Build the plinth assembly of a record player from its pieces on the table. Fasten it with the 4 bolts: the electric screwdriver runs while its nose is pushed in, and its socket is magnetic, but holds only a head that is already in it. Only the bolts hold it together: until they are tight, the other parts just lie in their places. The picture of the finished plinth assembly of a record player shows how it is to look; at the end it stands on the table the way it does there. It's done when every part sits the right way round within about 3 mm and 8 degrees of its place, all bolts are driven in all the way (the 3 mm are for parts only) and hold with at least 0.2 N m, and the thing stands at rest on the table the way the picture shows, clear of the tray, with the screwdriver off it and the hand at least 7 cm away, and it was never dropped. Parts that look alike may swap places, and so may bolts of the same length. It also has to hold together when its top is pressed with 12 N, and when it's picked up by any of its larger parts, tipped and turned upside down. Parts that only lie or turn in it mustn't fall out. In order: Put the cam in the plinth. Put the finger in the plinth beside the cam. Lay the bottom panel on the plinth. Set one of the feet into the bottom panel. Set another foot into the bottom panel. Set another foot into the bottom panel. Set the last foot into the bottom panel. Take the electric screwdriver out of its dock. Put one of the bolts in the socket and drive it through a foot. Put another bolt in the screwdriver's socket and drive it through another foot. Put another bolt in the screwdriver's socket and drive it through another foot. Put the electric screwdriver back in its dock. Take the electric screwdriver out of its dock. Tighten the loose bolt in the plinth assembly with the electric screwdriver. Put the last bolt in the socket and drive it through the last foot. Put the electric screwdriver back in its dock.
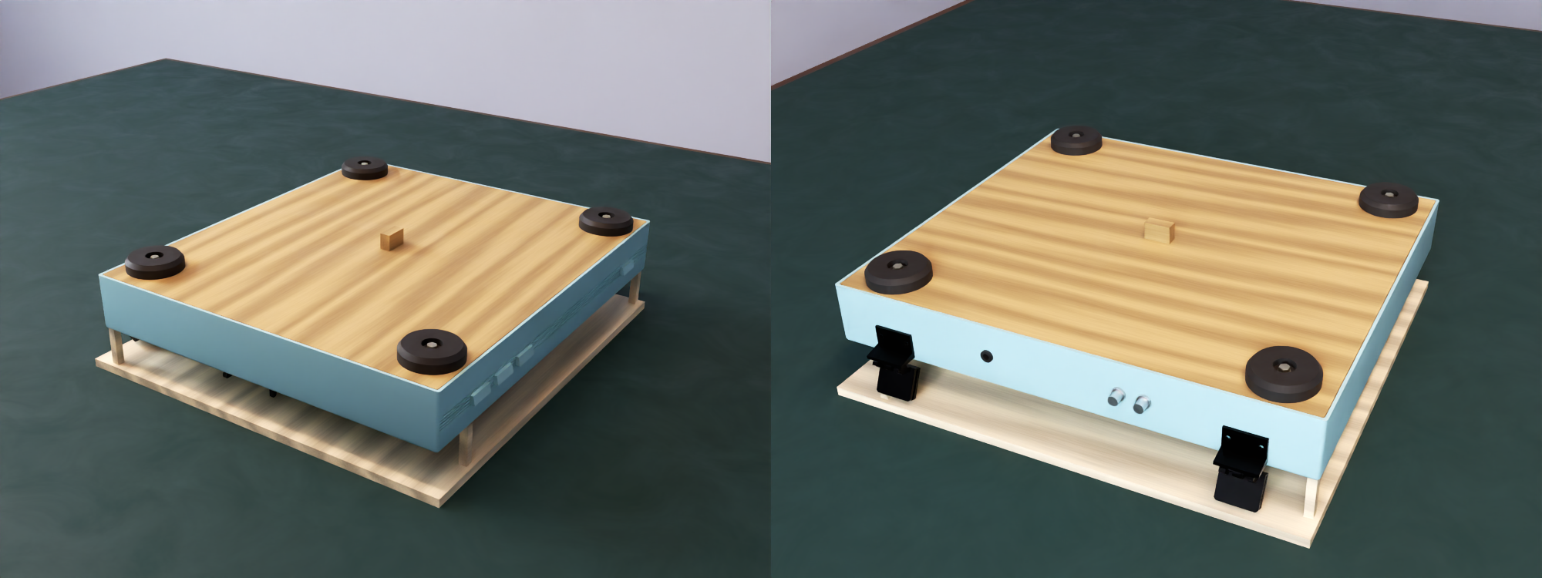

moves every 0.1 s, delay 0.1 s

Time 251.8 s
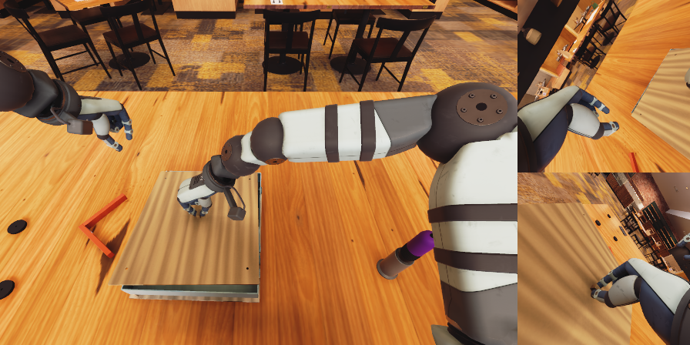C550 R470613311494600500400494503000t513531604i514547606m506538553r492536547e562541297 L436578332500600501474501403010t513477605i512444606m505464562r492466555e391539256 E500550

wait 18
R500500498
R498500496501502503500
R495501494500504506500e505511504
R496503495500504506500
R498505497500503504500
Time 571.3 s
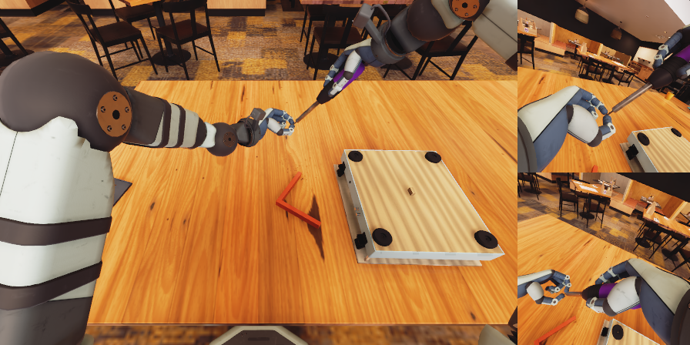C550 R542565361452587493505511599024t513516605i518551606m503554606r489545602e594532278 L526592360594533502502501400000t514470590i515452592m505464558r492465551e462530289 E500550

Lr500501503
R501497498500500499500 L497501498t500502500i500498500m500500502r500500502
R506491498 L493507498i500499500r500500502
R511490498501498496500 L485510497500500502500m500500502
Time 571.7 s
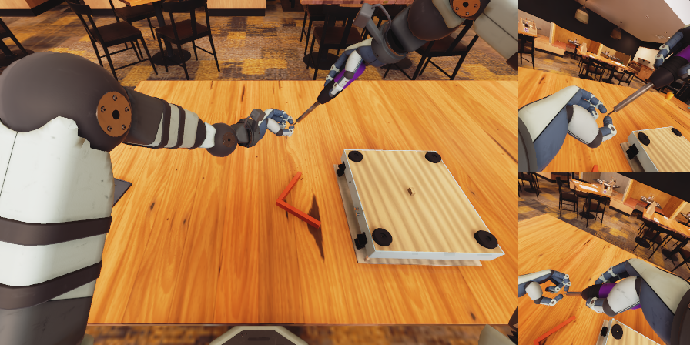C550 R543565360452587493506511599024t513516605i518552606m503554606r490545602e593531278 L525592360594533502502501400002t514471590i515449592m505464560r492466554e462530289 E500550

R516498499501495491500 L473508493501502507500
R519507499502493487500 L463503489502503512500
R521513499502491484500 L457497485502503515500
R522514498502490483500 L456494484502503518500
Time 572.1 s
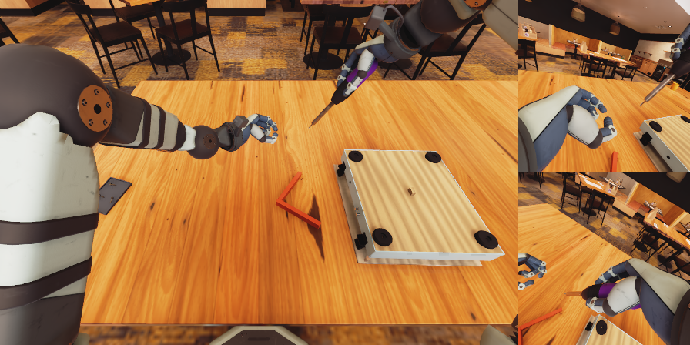C550 R551566360465593492499509600024t513516605i518552606m503554606r490545602e592529277 L513596357590544501499502400003t514472590i515449592m505464562r492466556e458529288 E500550

R521514499502490483500e497501503 L456493483502504519500
R521515499502490483500 L456494483502504519500
R522516500502491483500 L455494484502504519500
R521515500503491484500 L455494485502504519500
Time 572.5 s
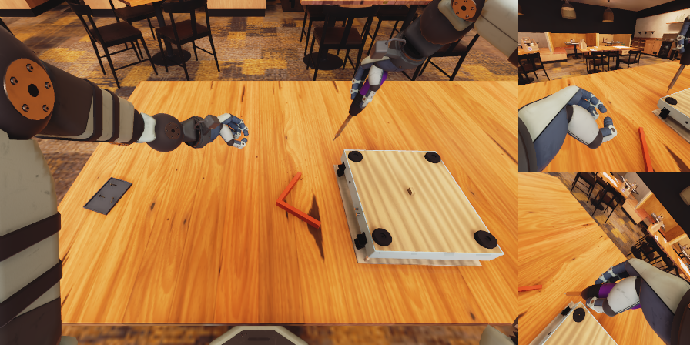C550 R561573361491599491486508599024t513516605i518552606m503554606r490545602e592529277 L494594350574567498494505400003t514472590i515449592m505464562r492466556e455519279 E500550

R520514500502491485500 L456493485502504519500e503488483
R518514499502492486500 L458493484502504519500
R513516499502494490500 L458494483502504519500
R507517499501497494500 L456494483502504519500
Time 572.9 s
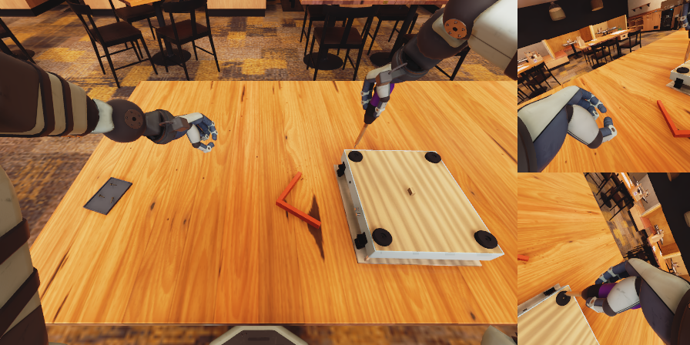C550 R570580361512599495476508597024t513516605i518552606m503554606r490545602e592529277 L475592344553585497486505401003t514472590i515449592m505464562r492466556e456513271 E500550

R502516499 L455494483502504519500
R499511499 L455494484502504519500
R499505499 L455495484502503518500
L457496484502503518500
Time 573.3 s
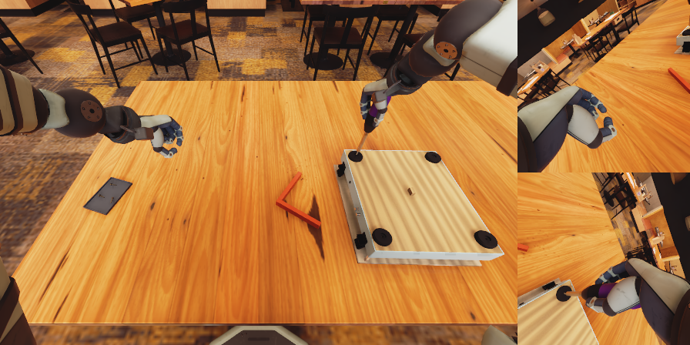C550 R572586362516599495475509596024t513516605i518552606m503554606r490545602e594531277 L456590338527596498480504402003t514472590i515449592m505464562r492466556e457509264 E500550

L460496485501503517500
L465496488501503515500
L474497491501502511500
L484498494501502507500
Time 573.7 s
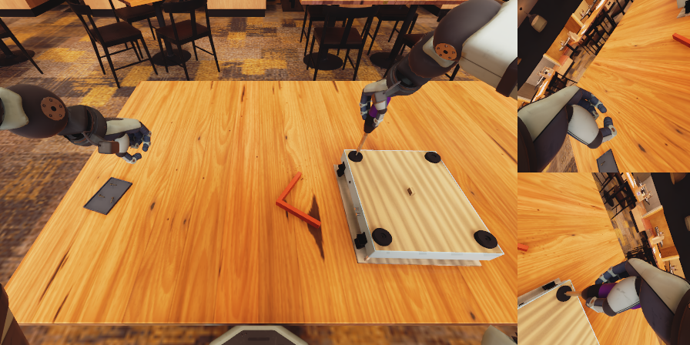C550 R572586362516599495475509596024t513516605i518552606m503554606r490545602e595531277 L439589332505600500475501403003t514472590i515449592m505464562r492466556e459507260 E500550

L493499497
L498499498500500501500
hold
hold
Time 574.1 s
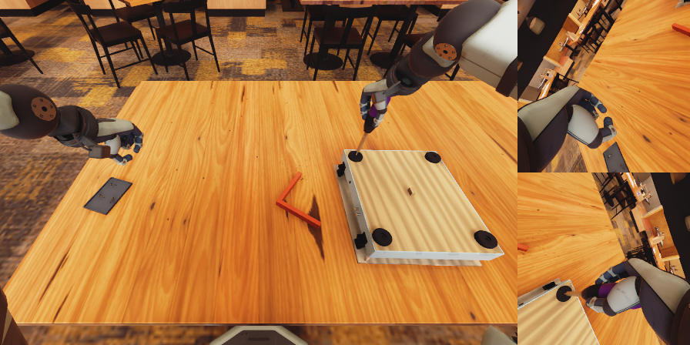C550 R572586362516599495475509596024t513516605i518552606m503554606r490545602e595531277 L436589331500600500474500403003t514472590i515449592m505464562r492466556e460507260 E500550

hold
hold
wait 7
Rt499522494
hold
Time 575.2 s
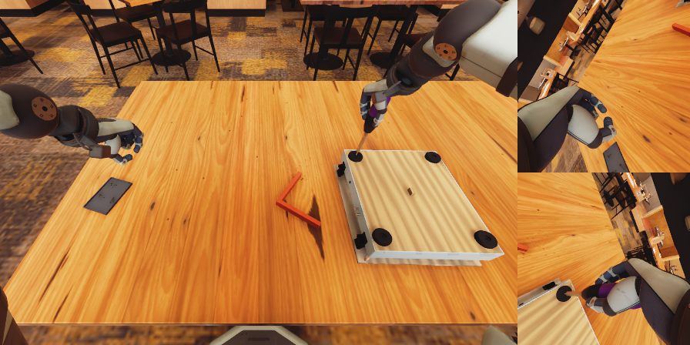C550 R572586362516599495475509596024t513516605i518552606m503554606r490545602e595531277 L436589331500600500474500403003t514472590i515449592m505464562r492466556e460507259 E500550

hold
hold
hold
hold
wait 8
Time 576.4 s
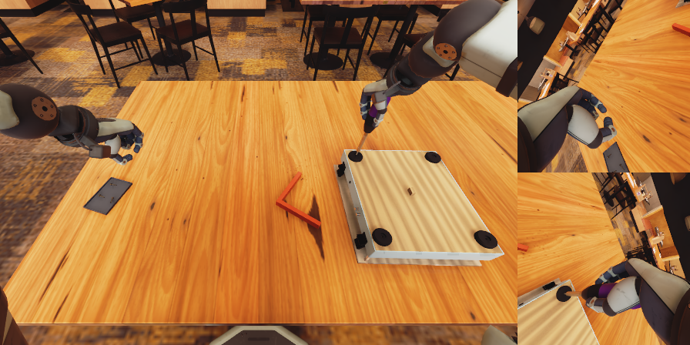C550 R572586362516599495475509596024t513516605i518552606m503554606r490545602e595531277 L436589331500600500474500403003t514472590i515449592m505464562r492466556e460507259 E500550

hold
hold
hold
hold
hold
hold
hold
Rr500499499
hold
hold
Rr500498499
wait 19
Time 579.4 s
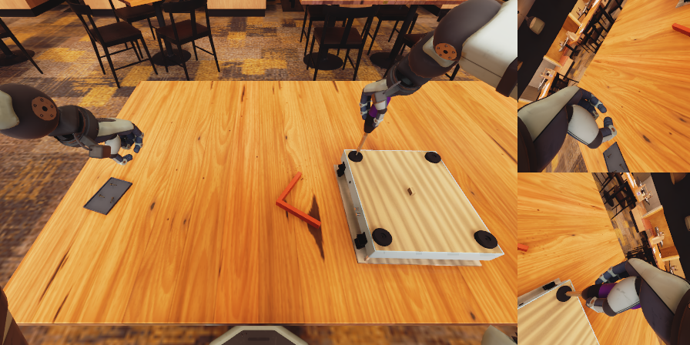C550 R572586362516599495475509596024t513516605i518552606m503554606r489545602e595531277 L436589331500600500474500403003t514472590i515449592m505464562r492466556e460507259 E500550

Ri498489496
hold
R500499499
R501501501
R501502502
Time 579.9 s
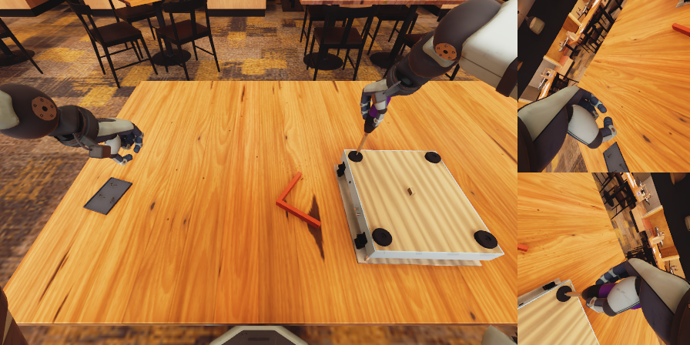C550 R572586362516599495475509596024t513516605i517552606m503554606r489545602e595531277 L436589331500600500474500403003t514472590i515449592m505464562r492466556e460507259 E500550

R499502501
R499501499
R499501498
Rr500499500
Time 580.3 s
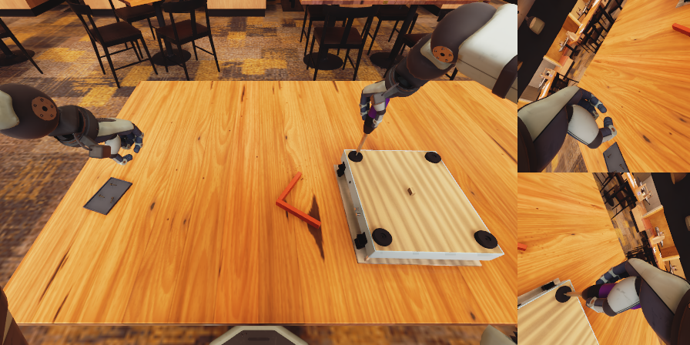C550 R572588363516599495475509596024t513516605i517552606m503554606r489545602e595532278 L436589331500600500474500403003t514472590i515449592m505464562r492466556e460507259 E500550

R500500499t499522494
R500500499
R499500499r501500500
hold
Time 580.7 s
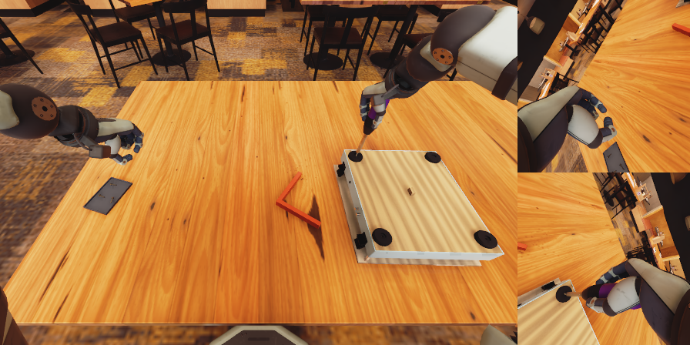C550 R572588363516599495475509596024t513516605i517552606m503554606r489545602e595532278 L436589331500600500474500403003t514472590i515449592m505464562r492466556e460507260 E500550

R500499499
Rr500499499
hold
Rr500498499
Rt499522494r500499500
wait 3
R500498499
hold
hold
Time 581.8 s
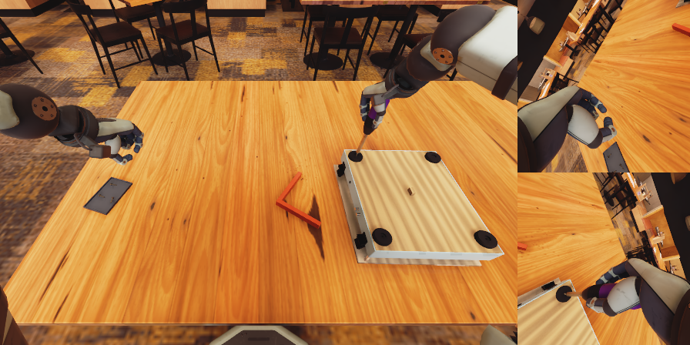C550 R572588363516599495475509596024t513516605i517552606m503554606r490545602e595532278 L436589331500600500474500403003t514472590i515449592m505464562r492466556e460507260 E500550

Ri500489497
hold
hold
Ri500489496
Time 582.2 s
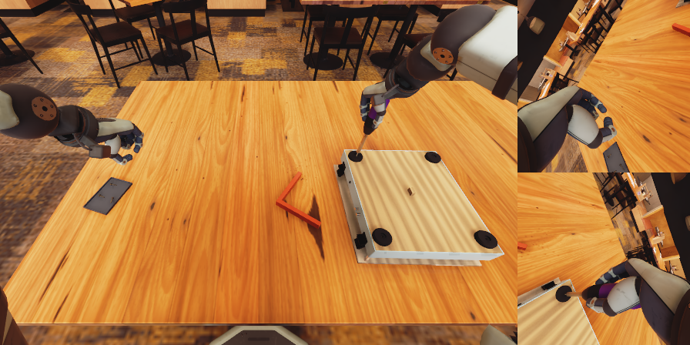C550 R572588363516599495475509596024t513516605i517552606m503554606r490545602e595532278 L436589331500600500474500403003t514472590i515449592m505464562r492466556e460507259 E500550

hold
R500498498
hold
hold
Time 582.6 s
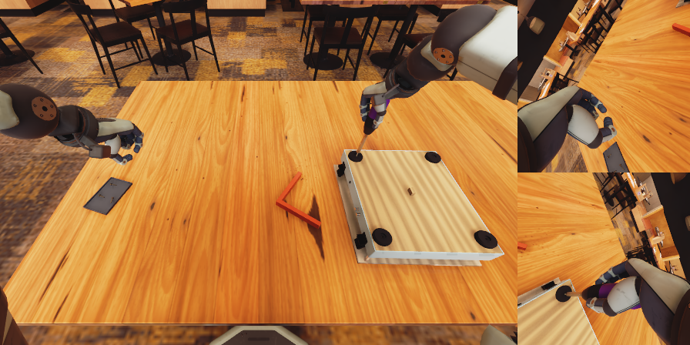C550 R573588363516599495475509596024t513516605i518551606m503554606r490545602e595532278 L436589331500600500474500403003t514472590i515449592m505464562r492466556e460507259 E500550

R499498499
hold
hold
hold
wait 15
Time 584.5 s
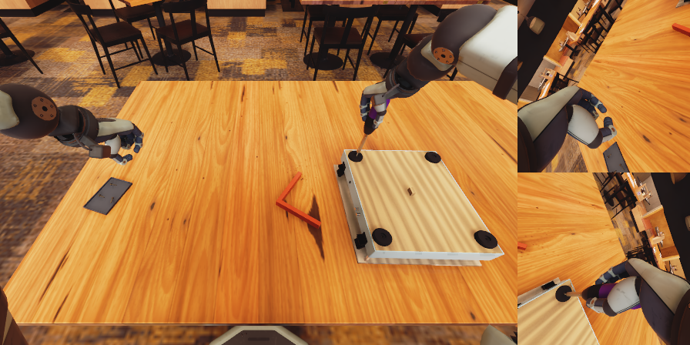C550 R572588363516599495475509596024t513516605i518551606m503554606r490545602e595532278 L436589331500600500474500403003t514472590i515449592m505464562r492466556e460507259 E500550

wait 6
Rt500522494
hold
hold
hold
hold
hold
R498497499
R497498499
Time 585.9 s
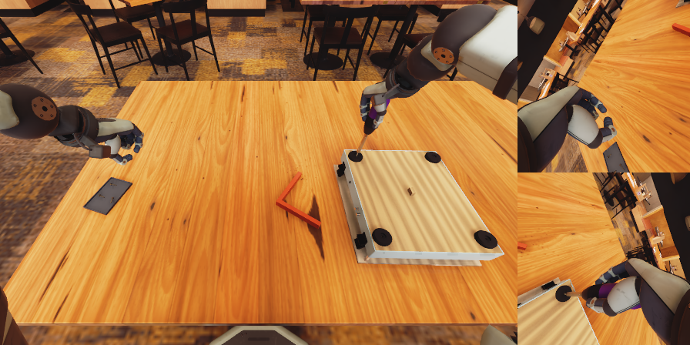C550 R572588363516599495475509596024t513516605i518551606m503554606r490545602e595532278 L436589331500600500474500403003t514472590i515449592m505464562r492466556e460507259 E500550

hold
R499500499
R499500499
R500501498
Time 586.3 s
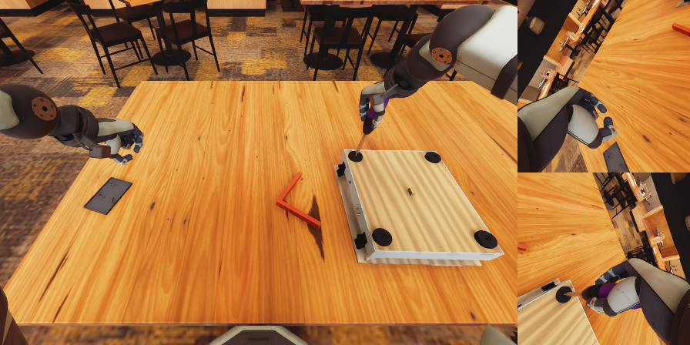C550 R572588363516599495475509596024t513516605i518551606m503554606r490545602e594532278 L436589331500600500474500403003t514472590i515449592m505464562r492466556e460507259 E500550

R500501498m501490496
R499498499
hold
hold
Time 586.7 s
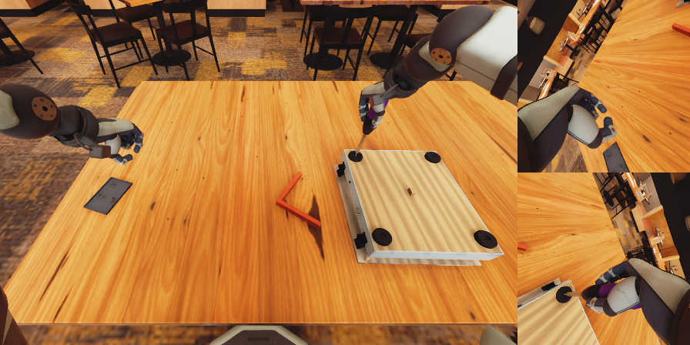C550 R572588363516599495475509596024t513516605i518551606m503554606r490545602e594532278 L436589331500600500474500403003t514472590i515449592m505464562r492466556e460507260 E500550

hold
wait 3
R500497499
R500496499
hold
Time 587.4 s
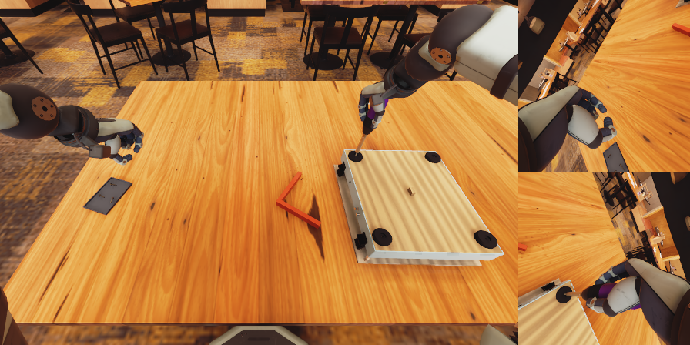C550 R572588363516599495475509596024t513516605i518551606m503554606r490545602e594532278 L436589331500600500474500403003t514472590i515449592m505464562r492466556e460507259 E500550

R499497498
hold
hold
hold
Ri499490497
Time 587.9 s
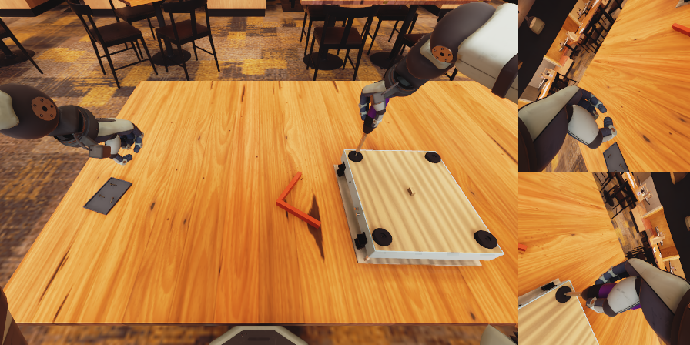C550 R572588363516599495475509596024t513516605i518551606m503554606r490545602e594532278 L436589331500600500474500403003t514472590i515449592m505464562r492466556e460507259 E500550

Rt501522494
hold
hold
Rt500522494
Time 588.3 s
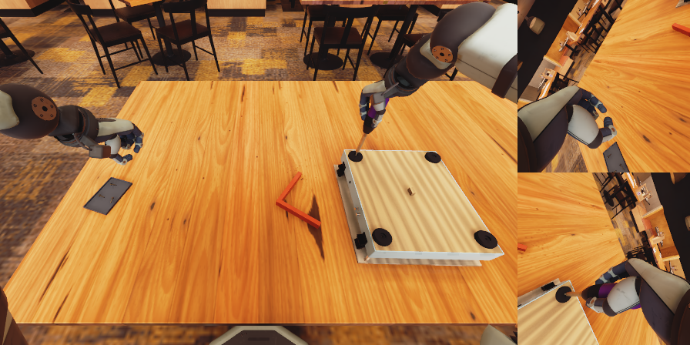C550 R572588363516599495475509596024t513516605i517552606m503554606r490545602e594532278 L436589331500600500474500403003t514472590i515449592m505464562r492466556e460507259 E500550

Ri499489496
hold
hold
hold
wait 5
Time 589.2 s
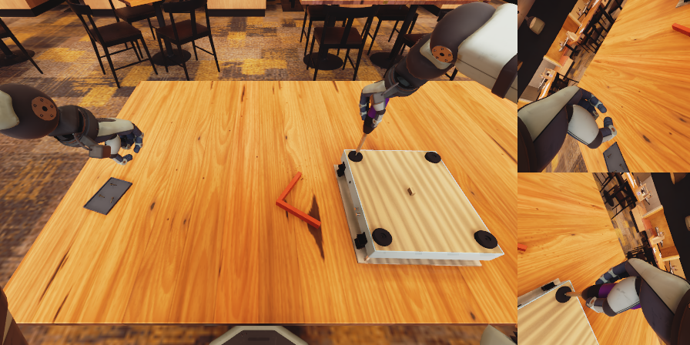C550 R572588363516599495475509596024t513516605i517552606m503554606r490545602e594532278 L436589331500600500474500403003t514472590i515449592m505464562r492466556e460507259 E500550

Rt499522494
hold
hold
hold
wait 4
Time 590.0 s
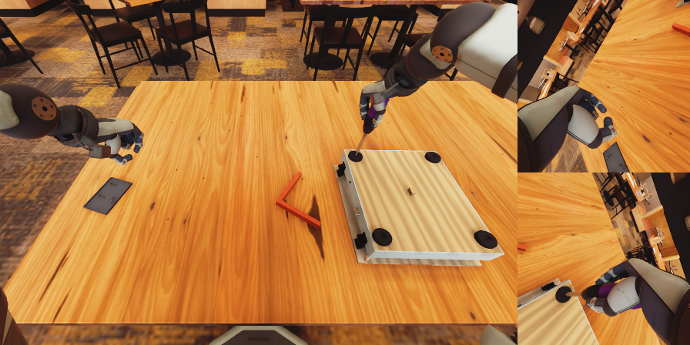C550 R572588363516599495475509596024t513516605i517552606m503554606r490545602e594532278 L436589331500600500474500403003t514472590i515449592m505464562r492466556e460507259 E500550

hold
hold
hold
hold
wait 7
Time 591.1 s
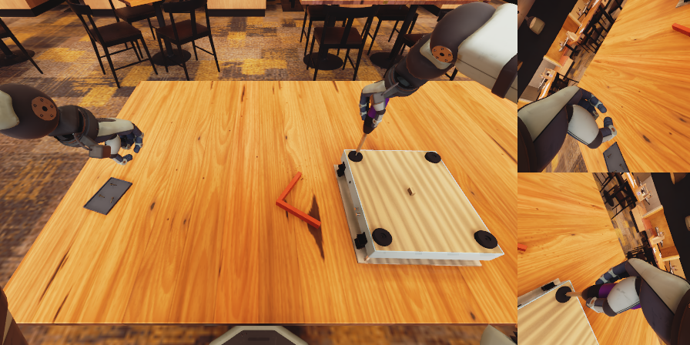C550 R572588363516599495475509596024t513516605i517552606m503554606r490545602e594532278 L436589331500600500474500403003t514472590i515449592m505464562r492466556e460507259 E500550

hold
hold
Rt499522494
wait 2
R500500499
R500501499
R500501499i500490497
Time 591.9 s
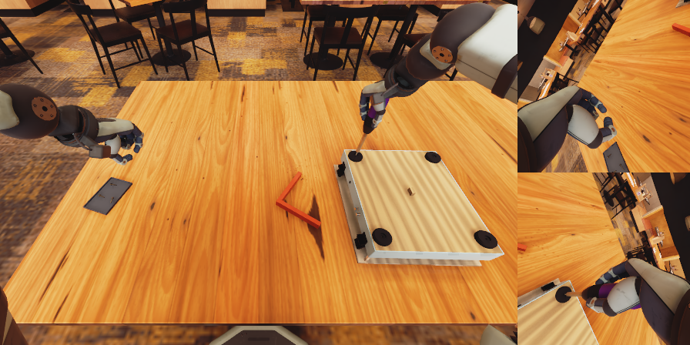C550 R572588363516599495475509596024t513516605i517552606m503554606r490545602e594532278 L436589331500600500474500403003t514472590i515449592m505464562r492466556e460507259 E500550

R499500498
R499501498
hold
R500499499
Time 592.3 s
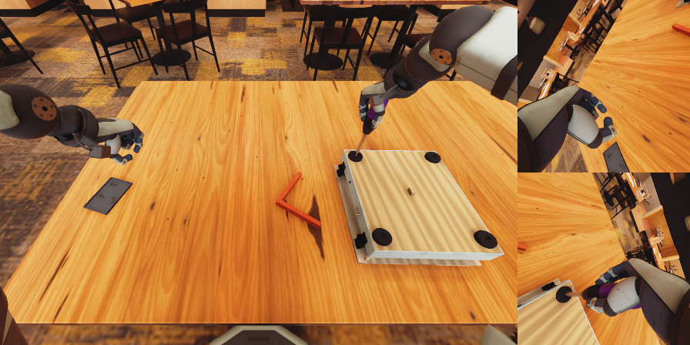C550 R572588363516599495475508596024t512516605i518551606m503554606r490545602e595532278 L436589331500600500474500403003t514472590i515449592m505464562r492466556e460507260 E500550

R500500499
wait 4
R500500499
R500499499
R500498499
R500498499t500522494
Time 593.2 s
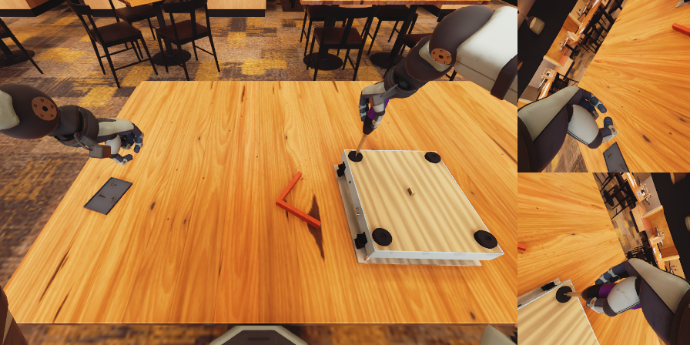C550 R572588363516599495475509596024t512516605i518552606m503554606r490545602e594532278 L436589332500600500474500403003t514472590i515449592m505464562r492466556e460507260 E500550

hold
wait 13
Rt501522494
hold
hold
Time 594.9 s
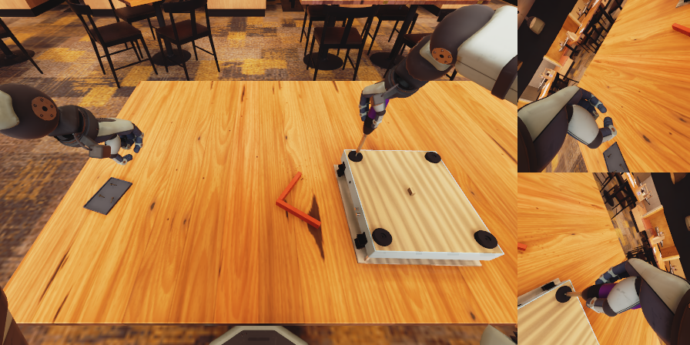C550 R572588363516599495475509596024t513516605i518552606m503554606r490545602e594532278 L436589331500600500474500403003t514472590i515449592m505464562r492466556e460507259 E500550

hold
Rt500522494
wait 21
R499497498
hold
R499498498
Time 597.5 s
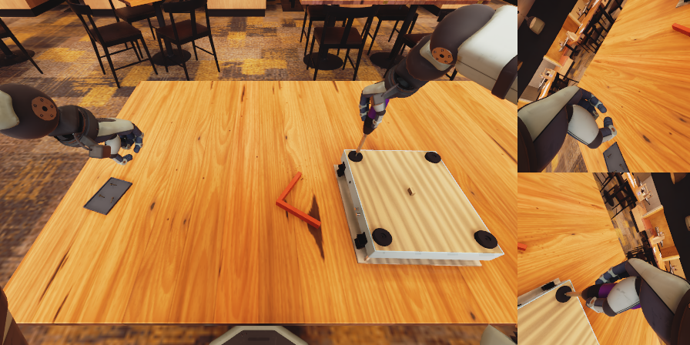C550 R572588363516599495475509596024t513516605i518552606m503554606r490545602e594532278 L436589331500600500474500403003t514472590i515449592m505464562r492466556e460507259 E500550

R499500499
R499501499
hold
R499500499
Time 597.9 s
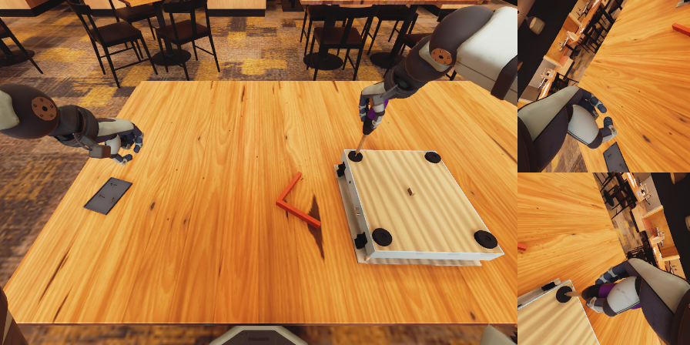C550 R572589363516599495475509596024t513516605i518552606m503554606r490545602e595532278 L436589331500600500474500403003t514472590i515449592m505464562r492466556e460507259 E500550

Rt499522494
R498499499r500498499
R497499499
hold
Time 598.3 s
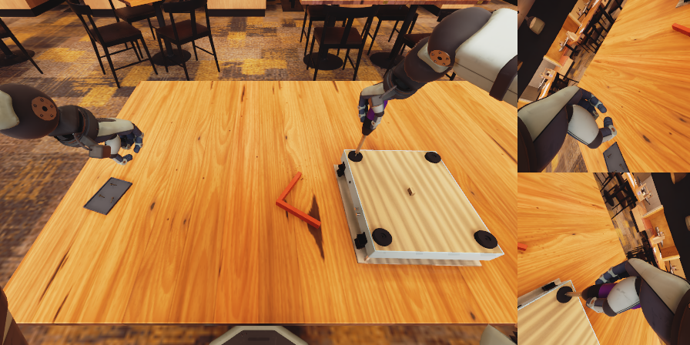C550 R572589363516599495475509596024t513516605i518552606m503554606r489545602e594532278 L436589331500600500474500403003t514472590i515449592m505464562r492466556e460507259 E500550

R499500499
R500500498
R500500498
R499500498
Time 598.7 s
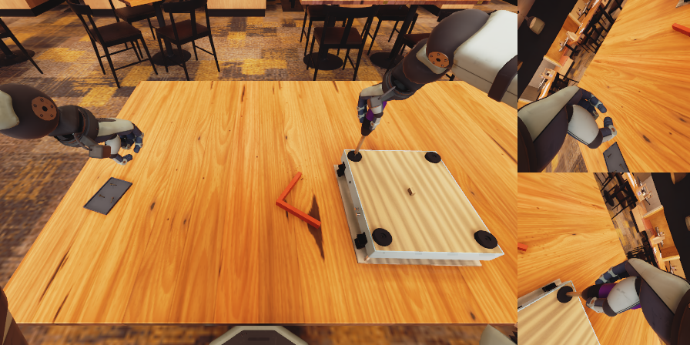C550 R571590363516599495475509596024t513516605i518552606m503554606r489545602e595532278 L436589331500600500474500403003t514472590i515449592m505464562r492466556e460507259 E500550

R499501498i499490496
R500502498
R500498499t500522494
hold
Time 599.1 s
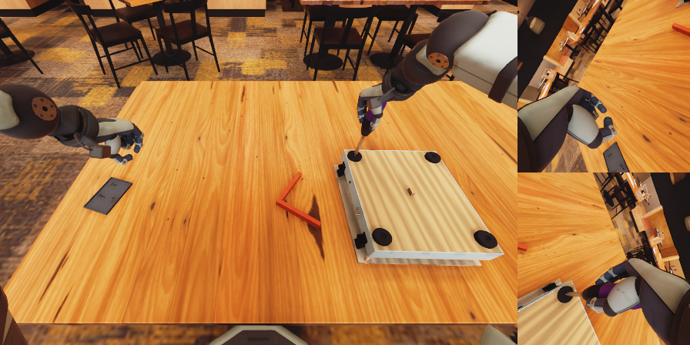C550 R571590363516599496475508596024t513516604i517552605m503554606r489545602e595532278 L436589332500600500474500403003t514472590i515449592m505464562r492466556e460507260 E500550

hold
Ri500490497
hold
hold
hold
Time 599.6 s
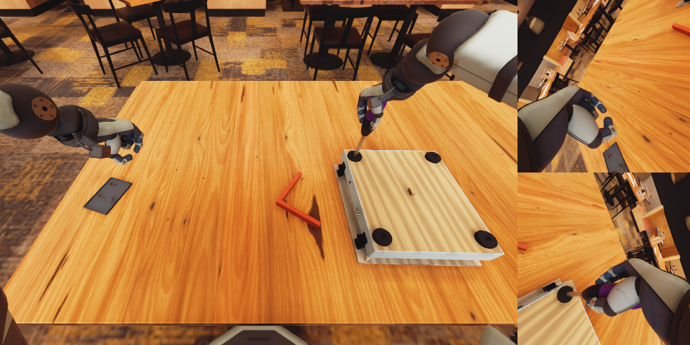C550 R571590363516599495475509596024t513516605i518552606m504554606r489545602e595532278 L436589331500600500474500403003t514472590i515449592m505464562r492466556e460507259 E500550

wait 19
Rt501522494
hold
hold
Rt500522494
